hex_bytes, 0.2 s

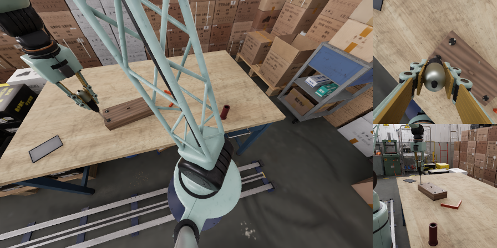R -479 444 439, -3 100 2, 51 0 86, 35. Base. Camera 668, 0 82 57, 100 0 0

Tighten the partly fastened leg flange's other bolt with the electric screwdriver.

7FB804825800800800DE3800800800
